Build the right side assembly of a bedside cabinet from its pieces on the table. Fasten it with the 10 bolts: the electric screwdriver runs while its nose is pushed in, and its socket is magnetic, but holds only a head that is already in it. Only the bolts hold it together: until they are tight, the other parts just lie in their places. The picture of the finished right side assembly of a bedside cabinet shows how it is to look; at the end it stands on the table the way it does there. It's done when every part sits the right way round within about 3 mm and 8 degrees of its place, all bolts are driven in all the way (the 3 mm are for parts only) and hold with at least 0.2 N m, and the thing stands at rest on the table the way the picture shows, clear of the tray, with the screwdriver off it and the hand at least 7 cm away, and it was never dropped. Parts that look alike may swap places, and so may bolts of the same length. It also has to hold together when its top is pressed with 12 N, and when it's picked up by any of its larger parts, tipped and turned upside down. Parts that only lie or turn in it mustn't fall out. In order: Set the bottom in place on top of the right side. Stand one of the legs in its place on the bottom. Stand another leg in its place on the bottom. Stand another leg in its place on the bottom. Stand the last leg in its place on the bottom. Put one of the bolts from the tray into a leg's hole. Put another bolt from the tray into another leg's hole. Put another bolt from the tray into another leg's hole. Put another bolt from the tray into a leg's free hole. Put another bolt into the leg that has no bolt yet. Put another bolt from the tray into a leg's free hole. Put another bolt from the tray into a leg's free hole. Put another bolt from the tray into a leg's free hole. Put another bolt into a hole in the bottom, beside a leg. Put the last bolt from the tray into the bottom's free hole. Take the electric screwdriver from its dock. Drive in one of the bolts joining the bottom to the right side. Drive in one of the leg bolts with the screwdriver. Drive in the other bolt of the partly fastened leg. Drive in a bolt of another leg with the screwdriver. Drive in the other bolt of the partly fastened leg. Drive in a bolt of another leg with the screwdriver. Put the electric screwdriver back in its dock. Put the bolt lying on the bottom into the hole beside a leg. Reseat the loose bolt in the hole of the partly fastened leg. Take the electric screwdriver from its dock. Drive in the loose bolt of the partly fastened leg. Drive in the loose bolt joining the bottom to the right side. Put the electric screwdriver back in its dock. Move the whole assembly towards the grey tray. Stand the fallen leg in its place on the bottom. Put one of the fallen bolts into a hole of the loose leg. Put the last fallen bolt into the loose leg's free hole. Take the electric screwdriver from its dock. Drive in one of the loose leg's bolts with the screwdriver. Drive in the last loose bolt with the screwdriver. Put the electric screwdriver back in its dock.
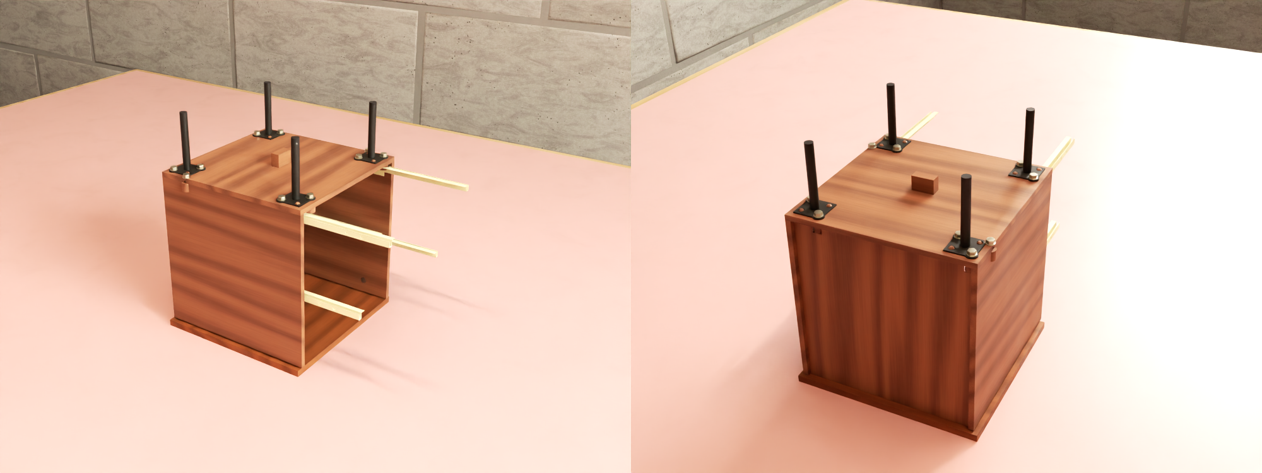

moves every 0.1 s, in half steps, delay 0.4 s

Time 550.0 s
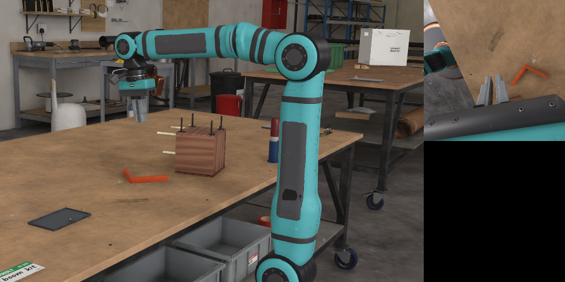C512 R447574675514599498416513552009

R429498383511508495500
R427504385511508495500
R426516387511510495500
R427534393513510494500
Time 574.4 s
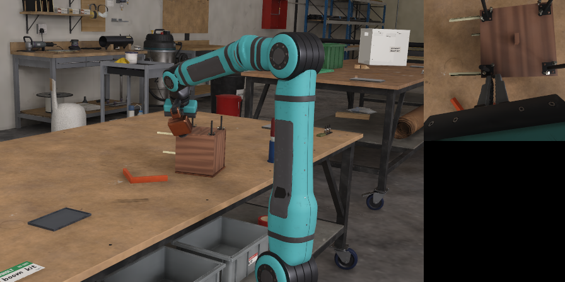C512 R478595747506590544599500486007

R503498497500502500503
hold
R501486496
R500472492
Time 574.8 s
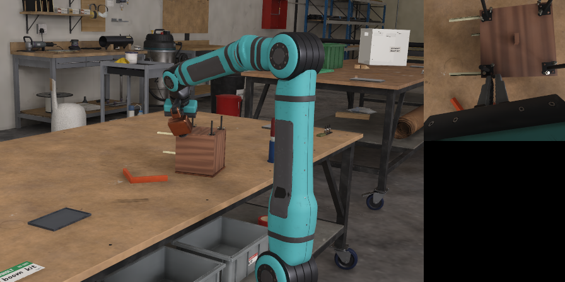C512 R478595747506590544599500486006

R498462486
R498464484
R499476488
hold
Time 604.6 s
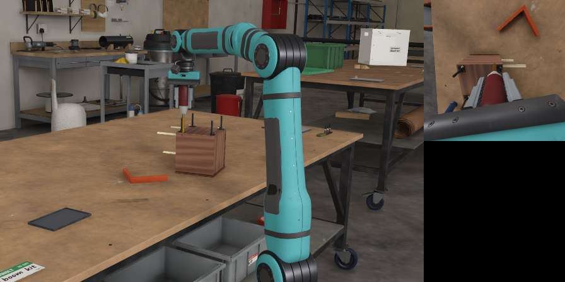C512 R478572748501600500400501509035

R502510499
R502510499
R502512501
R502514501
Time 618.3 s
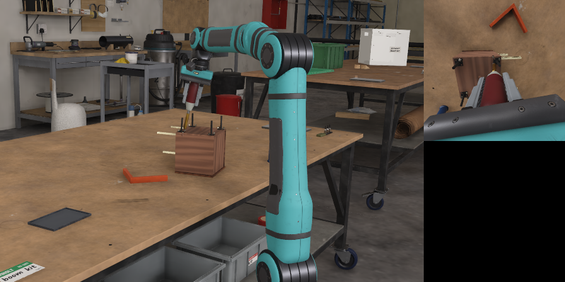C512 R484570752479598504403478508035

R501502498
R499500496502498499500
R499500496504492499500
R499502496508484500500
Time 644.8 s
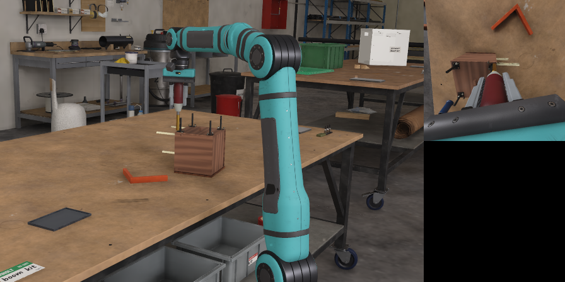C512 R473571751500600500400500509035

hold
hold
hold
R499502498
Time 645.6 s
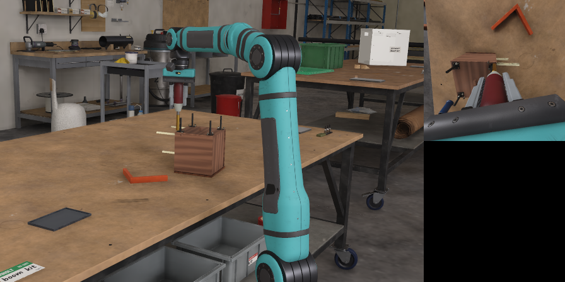C512 R473571751500600500400500509035

hold
hold
R501506498
hold
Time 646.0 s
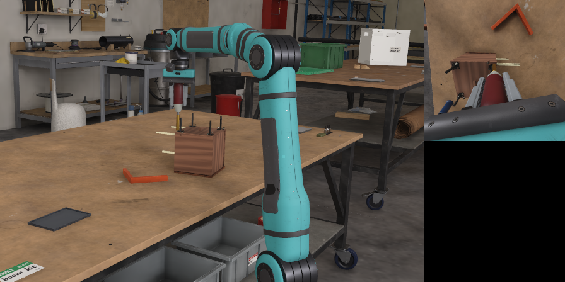C512 R473571751500600500400500509035

hold
R499506498
hold
hold
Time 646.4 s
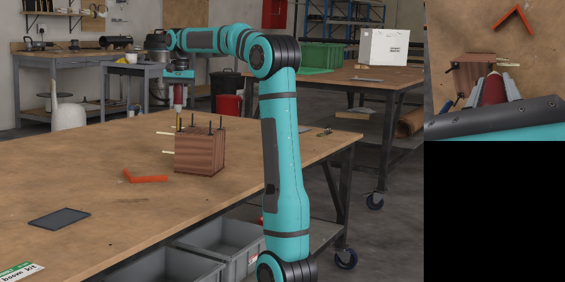C512 R473572751500600500400500509035

R499506498
hold
hold
hold
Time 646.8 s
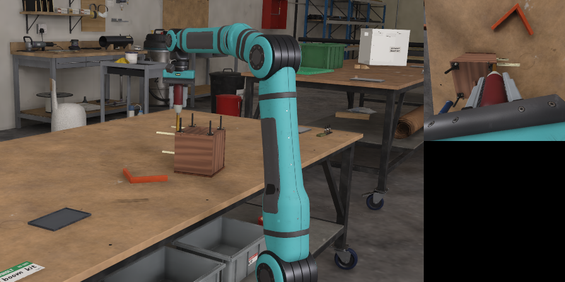C512 R473572751500600500400500509035

hold
hold
hold
R501506498
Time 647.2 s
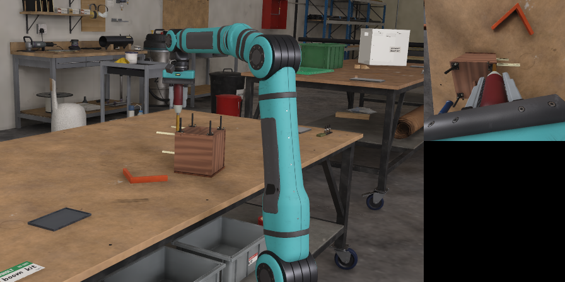C512 R473572751500600500400500509035

R501508498
R501510498
R502510499
R502512499
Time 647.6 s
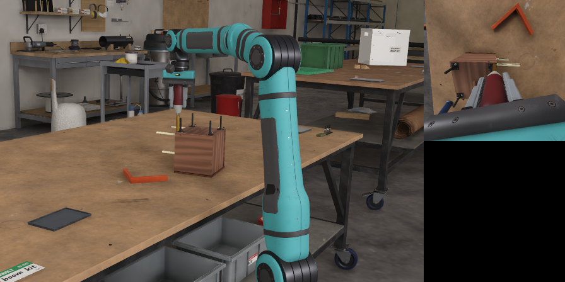C512 R473572751500600500400500509035

R500516500
R500518500
R500518500
R500520500
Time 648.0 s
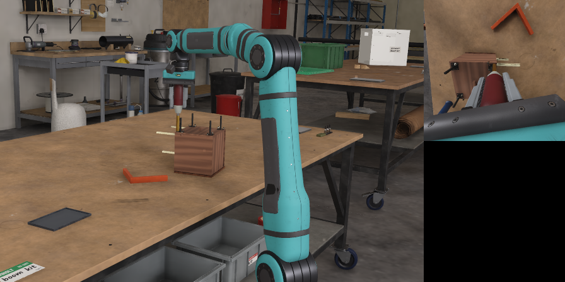C512 R473572751499600500400499508035

hold
hold
hold
hold
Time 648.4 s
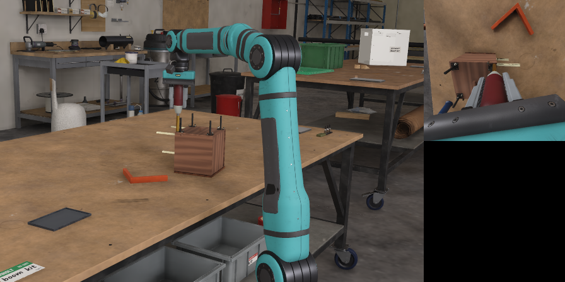C512 R473573751500600500400500508035

R502518499
hold
hold
hold
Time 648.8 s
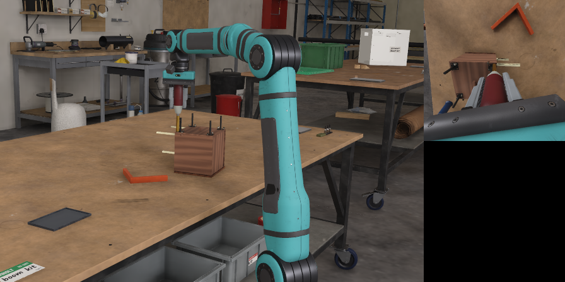C512 R473573751500600500400500508035

hold
hold
hold
hold
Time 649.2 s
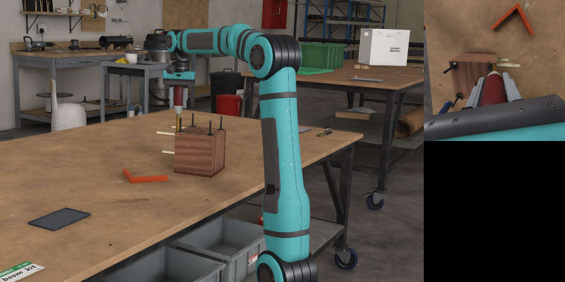C512 R473573751499600500400499508035

hold
hold
hold
hold
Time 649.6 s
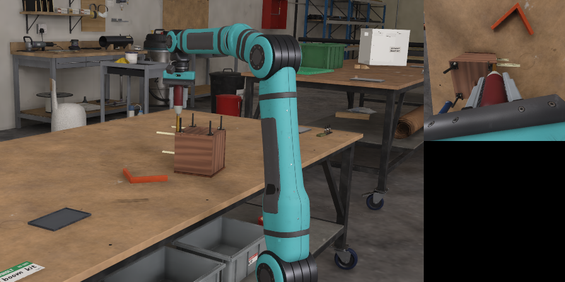C512 R473573751499600500400499508035

hold
hold
hold
hold
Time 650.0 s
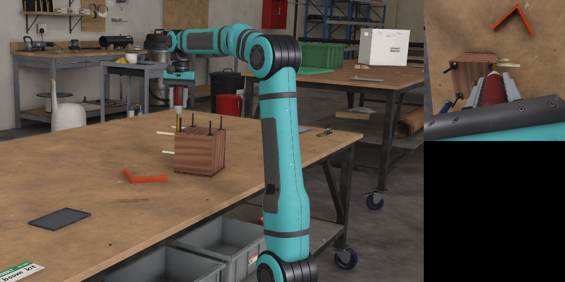C512 R473573751499600500400499508035

hold
hold
R500516500
R500504500501500498500
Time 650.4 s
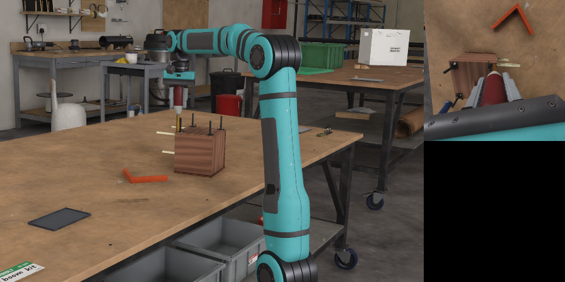C512 R473573751499600500400499508035

R501492498
R503490495506502500500
R506492490511502503500
R507498486516500506500
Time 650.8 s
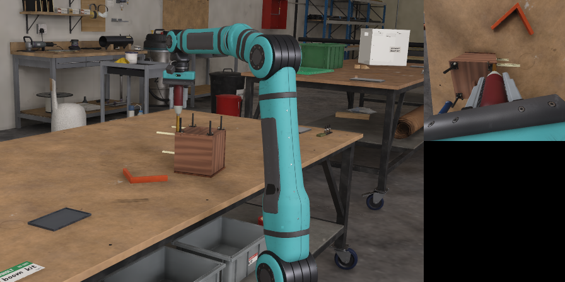C512 R473573751500600500400500508035

R508500483521500507500
R509500481521500509500
R511500480523500510500
R511502480523500510500
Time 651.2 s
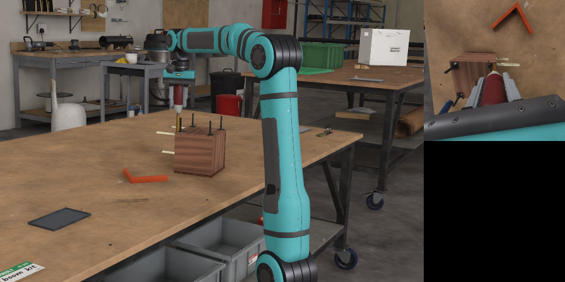C512 R473572750499600503400499509035

R511502478523500510500
R509502479523502508500
R509502479521500509500
R509502481519500507500
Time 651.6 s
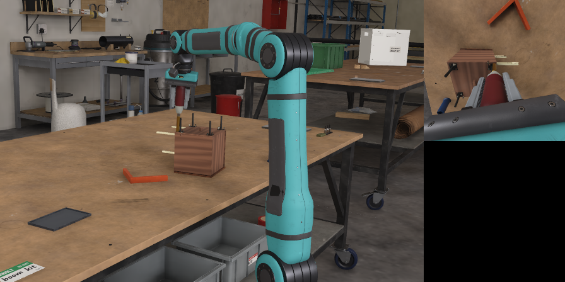C512 R474572747493598516401492508035

R509500481517500508500
R508498485514500505500
R507494488509500504500
R504488493504500501500
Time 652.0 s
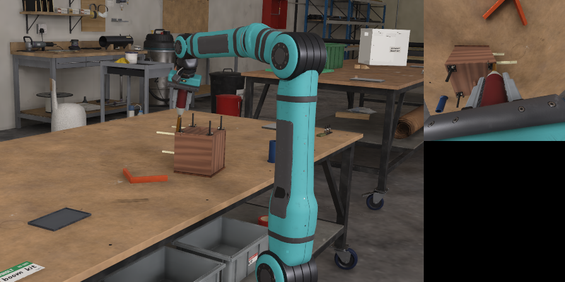C512 R475573744487595530401485506035

R503486495
R501486498
R501490498
hold
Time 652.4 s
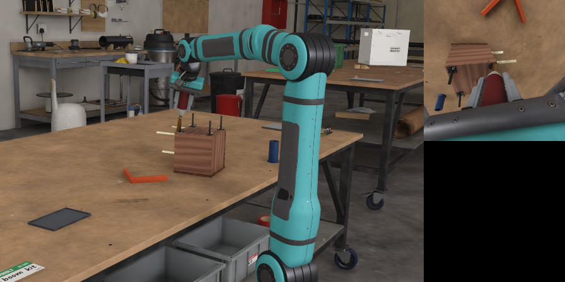C512 R477573742484591537402481505035

hold
hold
hold
hold
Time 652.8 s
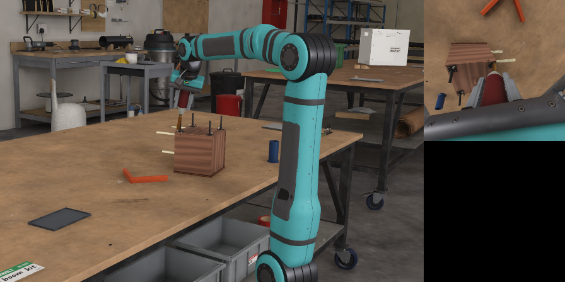C512 R477571742484591538402481505035

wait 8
R501492496
R502484491496500499500
R505476488493500496500
R513476488488500495500
R521480492488500495500
R528486497488500495500
R531488500488500495500
R535490505490500494500
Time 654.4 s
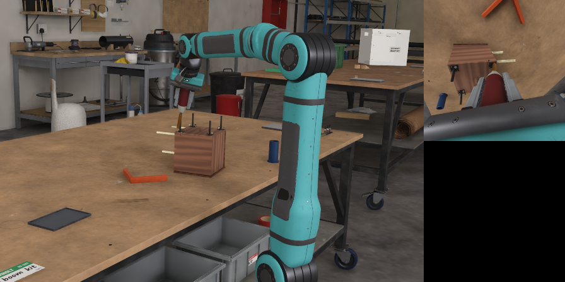C512 R477569741485592535402482505035

R533492508488502495500
R533492506490500494500
R533490506488500495500
R535488505488500495500
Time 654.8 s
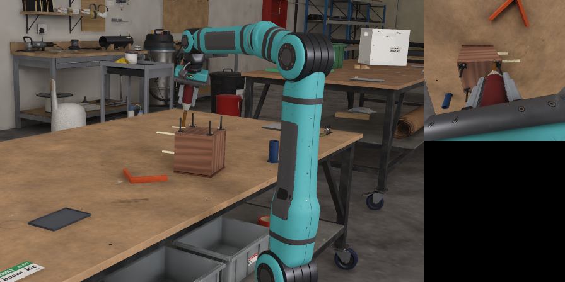C512 R481567741488595528401485507035

R535488505488500495500
R533490508490500494500
R533488508490500494500
R533488508488500495500
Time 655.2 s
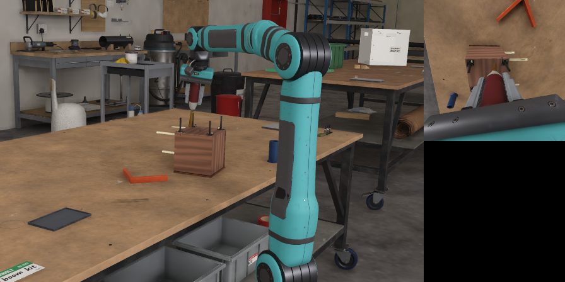C512 R487567742491597522401489508035

R535490507488500495500
R535492505488500495500
R534490503490500494500
R532492504490500494500
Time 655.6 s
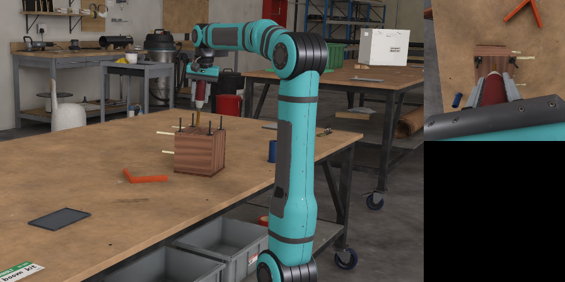C512 R493565744494599516401492508035

R532492504488500495500
R532494502488500493500
R530492496490500494500
R521492486495500495500
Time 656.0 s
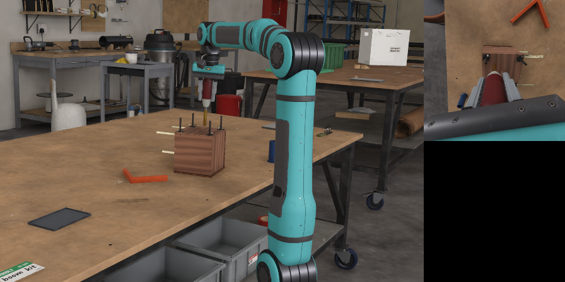C512 R499565745496600509400496509035

R513492478498500499500
R505494480
hold
R501496496
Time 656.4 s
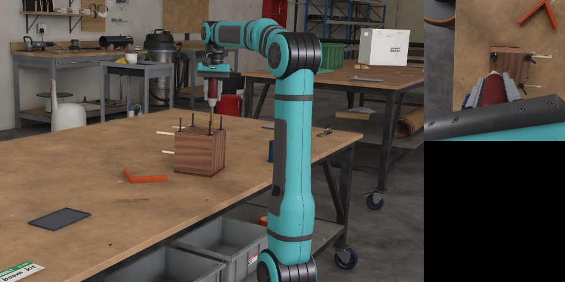C512 R504564746500600502400500509035

hold
hold
hold
hold
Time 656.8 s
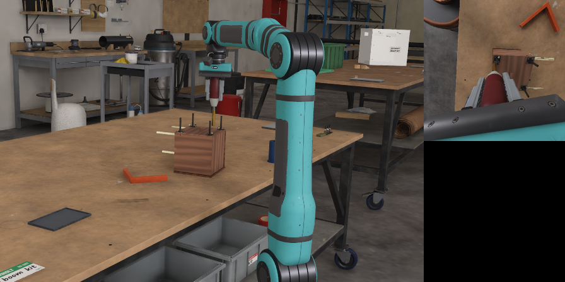C512 R505564743500600501400500509035

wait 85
R500496500
R497496505
R491496513
R482496511
R475496507
R472494495
R472494489
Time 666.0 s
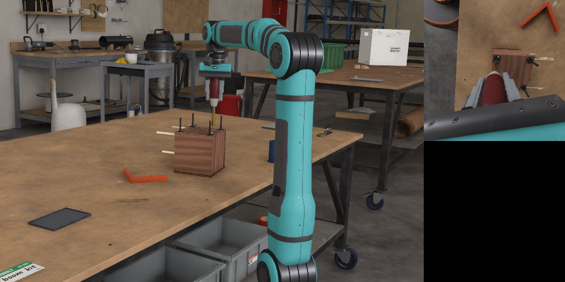C512 R505564744500600501400500509035

R478496479
R487496475
R499496475
R509494479498500501500
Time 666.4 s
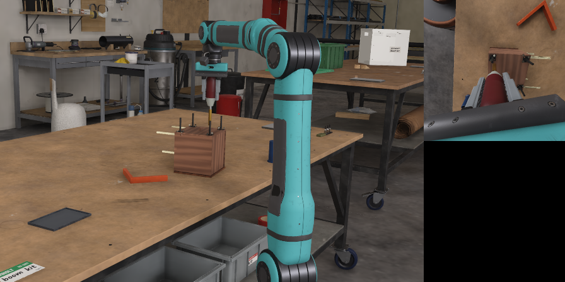C512 R501564746500600501400500509035

R511494487
hold
hold
hold
